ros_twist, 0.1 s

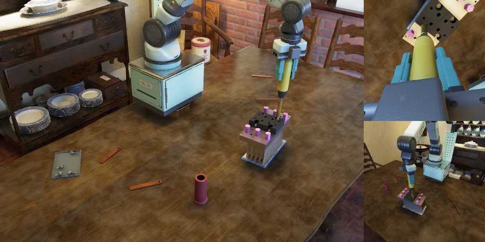R 515 44 326, 0 0 -100, -55 -84 0, 36. Camera 1024 -1010 877, -57 61 -55, 73 68 0

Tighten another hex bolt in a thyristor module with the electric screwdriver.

twist: {linear: {x: -0.007, y: 0.008, z: -0.012}, angular: {x: 0.00, y: 0.00, z: 0.00}}
gripper: {position: 0.000}
